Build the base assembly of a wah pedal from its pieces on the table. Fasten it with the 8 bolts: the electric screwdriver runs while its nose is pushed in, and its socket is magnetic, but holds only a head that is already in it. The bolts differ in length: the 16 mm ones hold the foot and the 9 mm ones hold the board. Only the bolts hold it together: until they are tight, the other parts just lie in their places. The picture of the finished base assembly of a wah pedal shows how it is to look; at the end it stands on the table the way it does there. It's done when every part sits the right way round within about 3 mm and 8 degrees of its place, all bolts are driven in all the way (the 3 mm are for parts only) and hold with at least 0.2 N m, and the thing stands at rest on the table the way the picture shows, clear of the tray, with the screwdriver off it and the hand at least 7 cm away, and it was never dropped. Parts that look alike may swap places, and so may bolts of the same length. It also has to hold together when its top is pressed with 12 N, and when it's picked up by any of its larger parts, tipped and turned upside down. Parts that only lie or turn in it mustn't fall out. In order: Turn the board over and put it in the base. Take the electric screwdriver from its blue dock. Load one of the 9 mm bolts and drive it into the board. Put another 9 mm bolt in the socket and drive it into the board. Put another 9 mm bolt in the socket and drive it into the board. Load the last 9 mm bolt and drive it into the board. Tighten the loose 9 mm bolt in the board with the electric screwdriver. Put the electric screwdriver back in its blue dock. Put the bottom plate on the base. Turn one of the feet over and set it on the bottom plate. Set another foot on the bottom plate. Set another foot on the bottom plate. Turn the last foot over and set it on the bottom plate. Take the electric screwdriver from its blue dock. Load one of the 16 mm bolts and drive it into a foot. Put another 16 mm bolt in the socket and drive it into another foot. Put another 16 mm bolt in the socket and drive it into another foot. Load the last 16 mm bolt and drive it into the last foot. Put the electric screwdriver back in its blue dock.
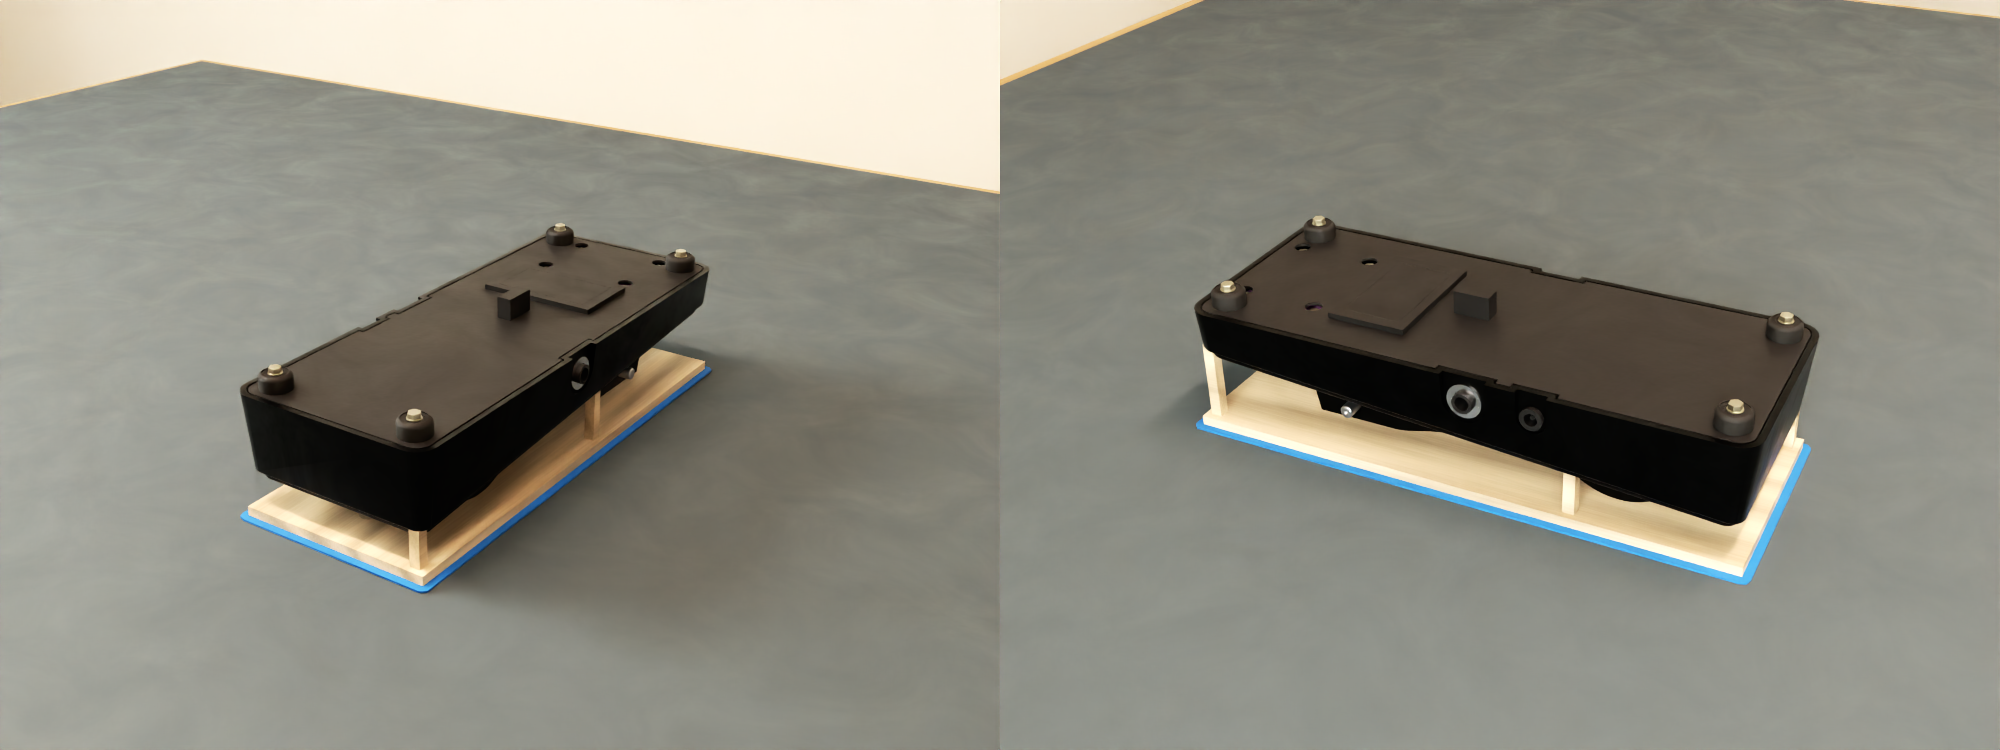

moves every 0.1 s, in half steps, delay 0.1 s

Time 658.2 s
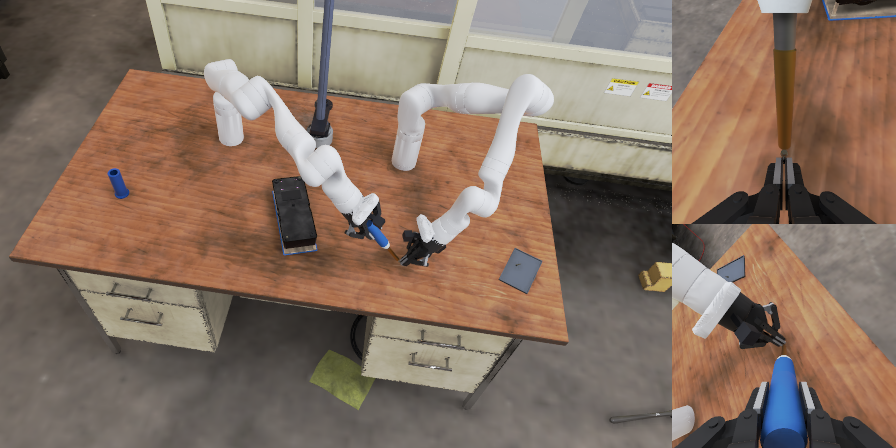C551 R546792481551586508444539427030e459727538 L576836486449586493486500599002e646715543

R504504500
R504502500
R502500500
R500500500
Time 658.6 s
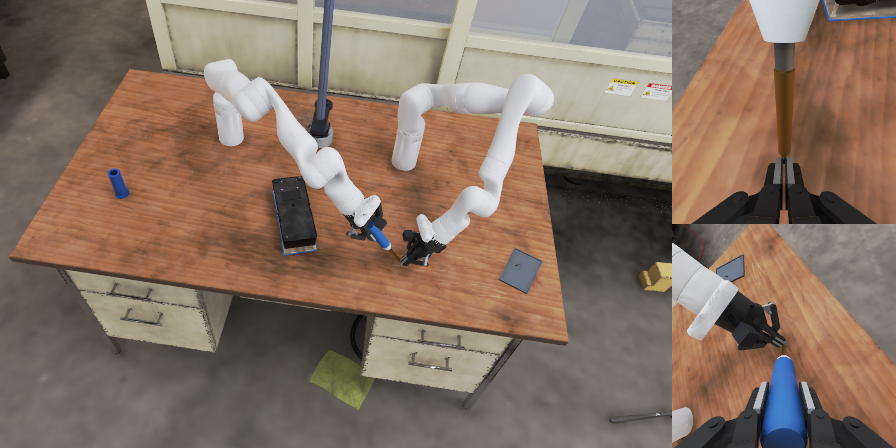C551 R548794481551586507444539427030e460728538 L576835486449586493486500599002e646715543

hold
hold
R500498498 L500500500
R502500500
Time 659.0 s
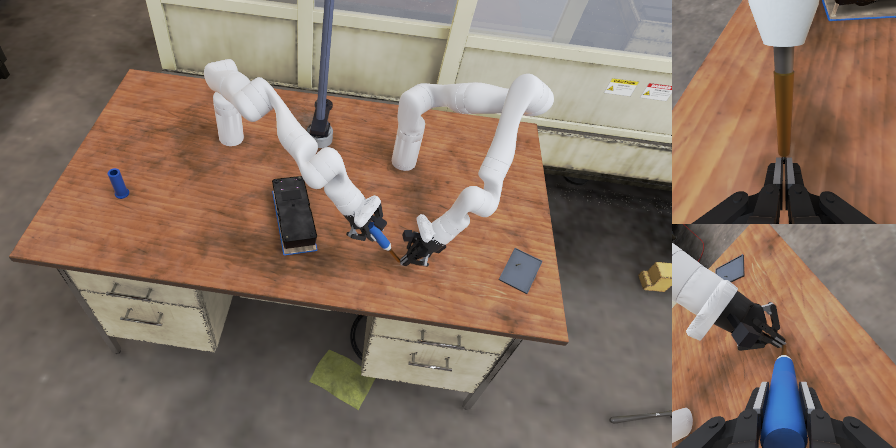C551 R548794481551586507444539427030e459728538 L576835486449586493486500599002e645715543

hold
hold
R502500500
R502502500
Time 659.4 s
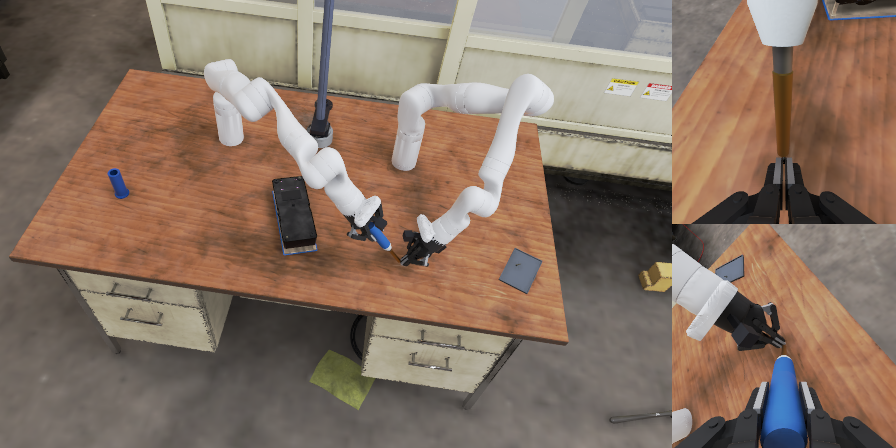C551 R548794481551586507444539427030e460728538 L576835486449586493486500599002e646715543

R502504500
R500498500 L500498500
hold
hold
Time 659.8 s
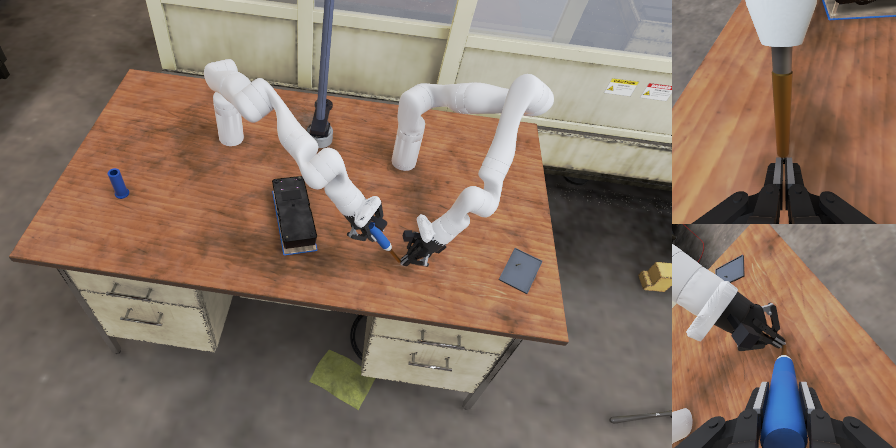C551 R548794481551586507444539427030e460728538 L576835486449586493486500599002e645715543

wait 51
R498500500
R498500502
R498502502
hold
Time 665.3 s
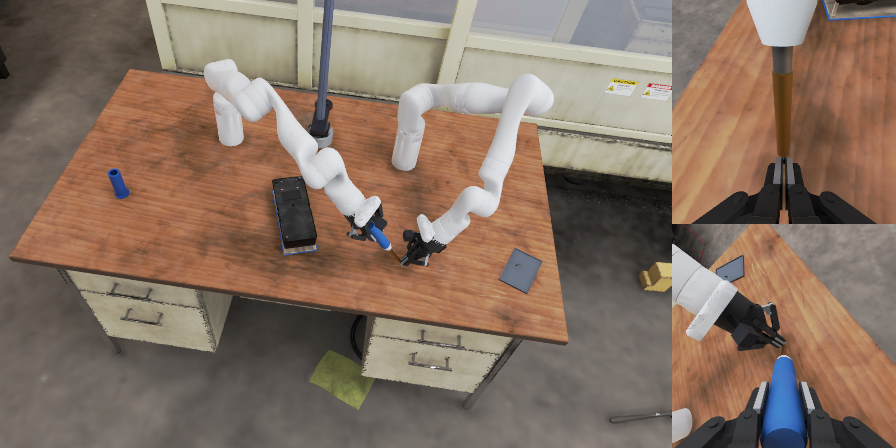C551 R548794481551586507444540427030e459727538 L576835486449586493486500599002e646715543

R498500500502502500500
R498500498508514501500
R500500498516526503500
R502498498518530503500
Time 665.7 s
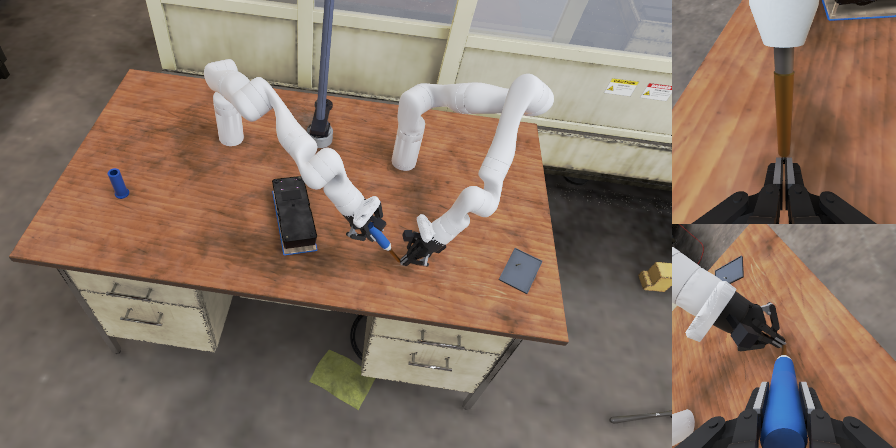C551 R548795481552585507442541430030e459727538 L576835486449586493486500599002e646715543

R504498500518530503500
R504498502518530503500
R502500504518532503500
R500500504518532501500
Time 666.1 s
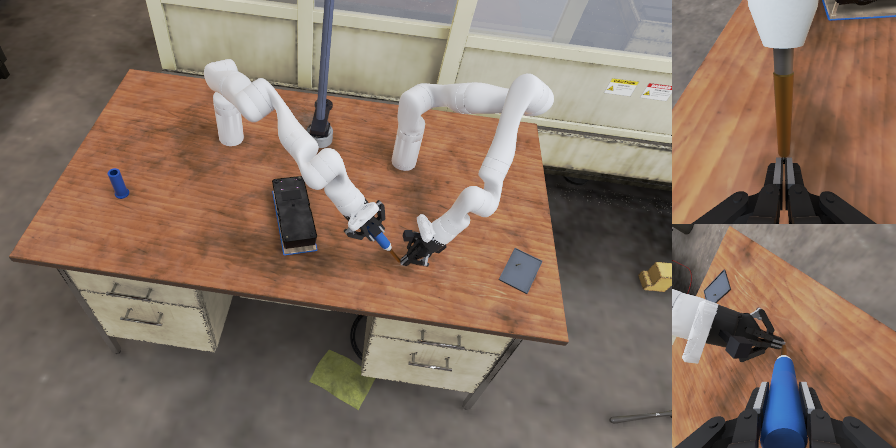C551 R548794481551586507427548451030e460728539 L576835486449586493486500599002e646715543

R498498502518530501500
R496500500520530503500
R498502500520530503500
R500502498520530503500
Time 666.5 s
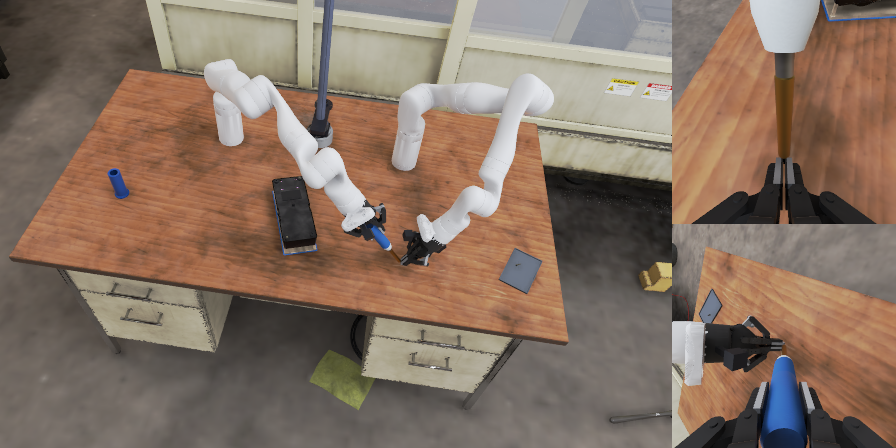C551 R547795482551586507417551479030e460726539 L576835486449586493486500599002e646715543

R500502498520530503500
R502502500518530503500
R502500500518532503500
R502500502518532503500
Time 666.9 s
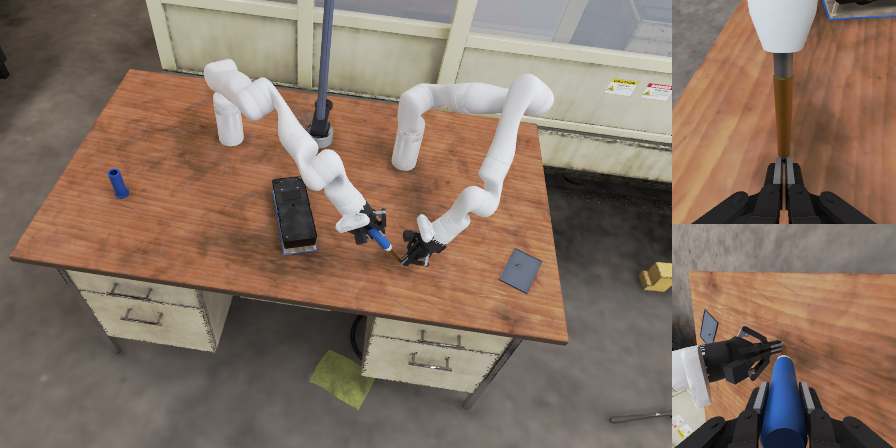C551 R548795481551586507414551505030e461727539 L576836486449586493486500599002e646715543

R502500502518530503500
R500500502518530503500
R500500502520530501500
R500502502520532501500
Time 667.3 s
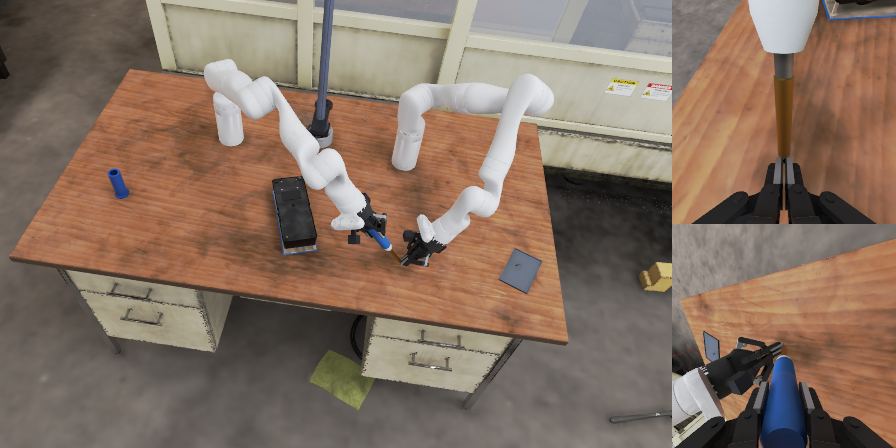C551 R548795482551586507417547531030e461726540 L576836486449586493486500599002e646715543

R500502502520530503500
R500500502516528503500
R500502500510516501500
hold
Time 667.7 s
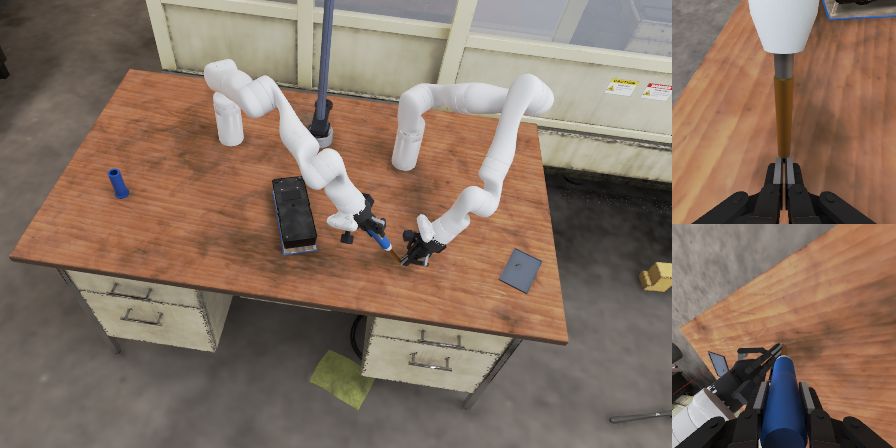C551 R548795482551586506425540553030e462725540 L576836486449586493486500599002e645715543

R500500500502500500500
hold
hold
hold
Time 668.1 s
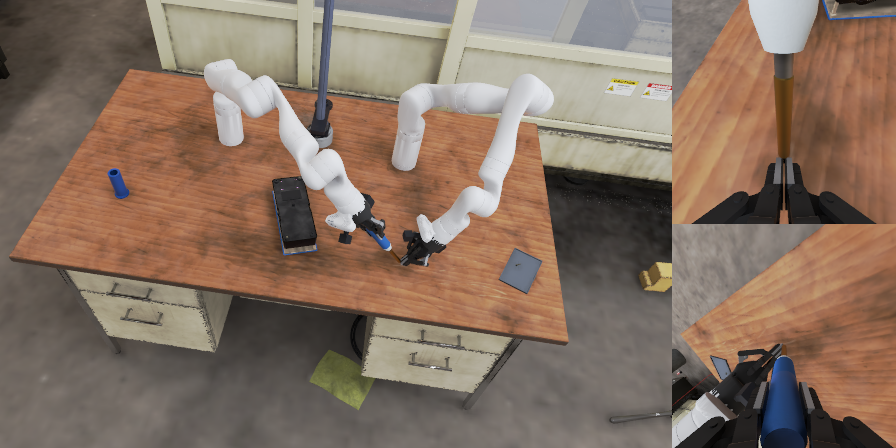C551 R547795482551586507426540554030e462726540 L576836486449586493486500599001e645715543

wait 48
L500500500500500500504
hold
hold
R500500500
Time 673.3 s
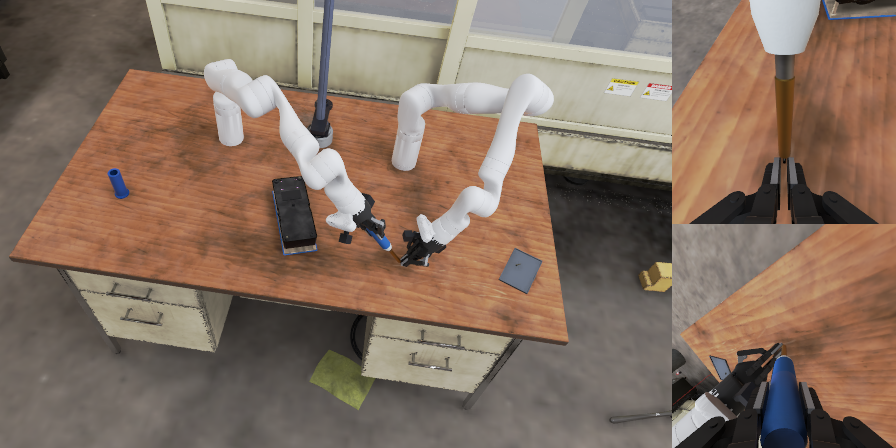C551 R548796482550586507426539554030e462726540 L576835486449586493486500599010e645715543

hold
hold
hold
hold
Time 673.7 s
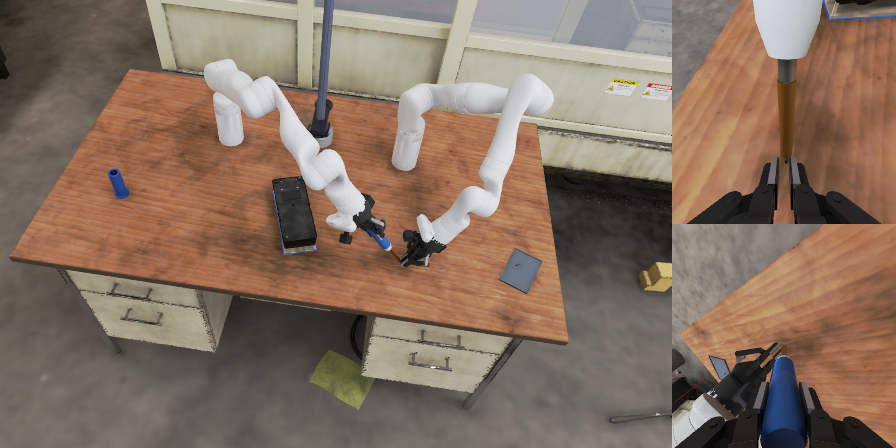C551 R548796482550586507426539554030e462727540 L576835486449586493486500599010e645715543

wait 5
R496492500 L504496500
R488478499498498500500 L516486501
R474460504496494502500 L538476503502498496500
R456444521490484503500 L566478505505494492500
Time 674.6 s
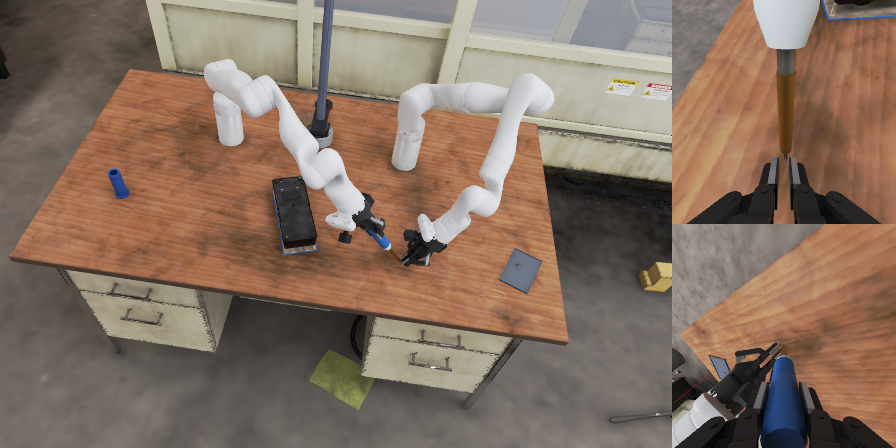C551 R547794482550586507425539553030e461726540 L577834486449586493486500599010e646714544

R445438538483472507500 L586484508505492488503
R440436552479462509500 L600492507507490484500
R436440560477458510500e468412558 L604494505507490482500
R433446565477456512500 L606500508509490483500
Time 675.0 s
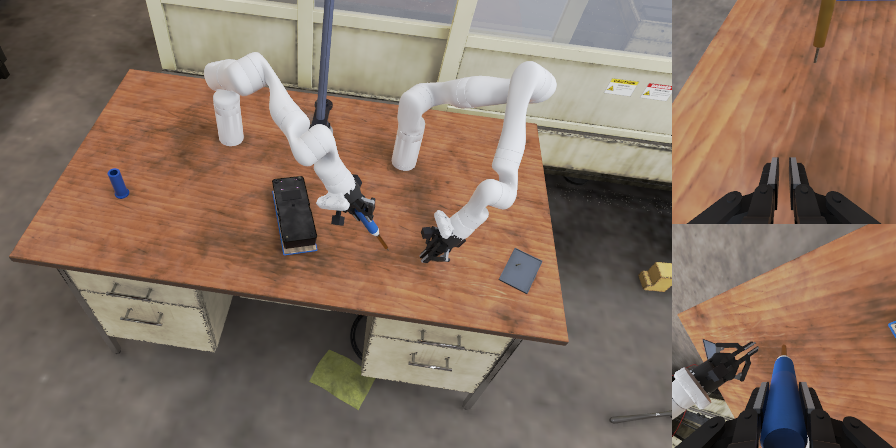C551 R535781490545589506414541530030e452705551 L596831488458590493479498598013e646707551

R433452569479454513500 L608502508507490482496
R431460573479452513500 L608502508507490482500
R427470573481450513500 L610502510507488482500
R428476577483450513500 L610500508505488482504
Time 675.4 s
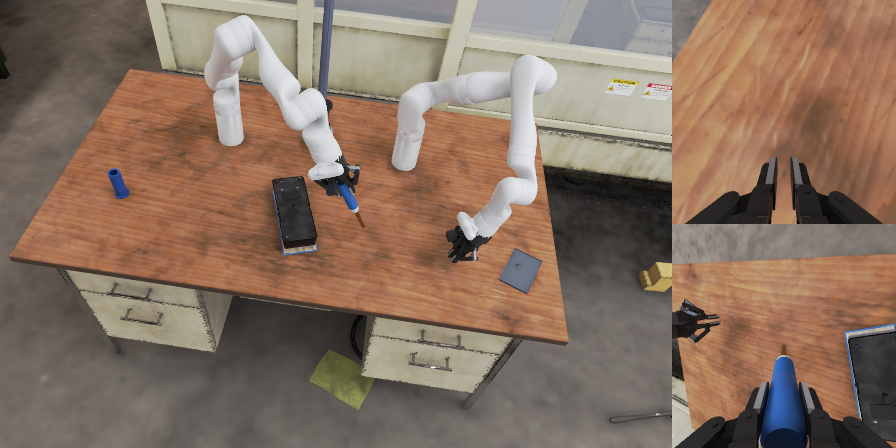C551 R522772502536593504407536498030e446693561 L616831490468595495472495596012e646706554

R426484577483452515500 L608500508505490482500
R424490579485452513500 L606500506505490482500
R422494579487452513500 L608502508505488480500
R422496577489452513500 L606502508505488480500
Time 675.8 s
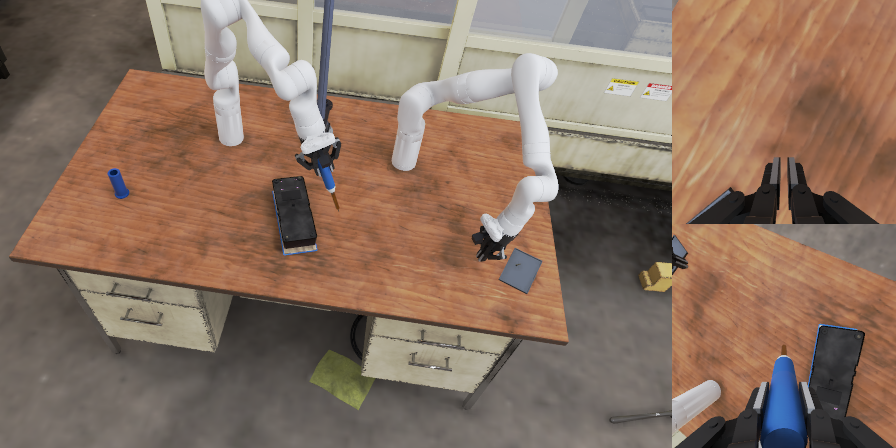C551 R507769519526597503411525461030e436681576 L639831491480598497464496593007e647705556

R424496575489450515500 L604502507503488482500
R425498573491450515500 L598502505503490482500
R426500575493452514500 L588508508503490484500
R426500575493452514500 L568518505501492488500
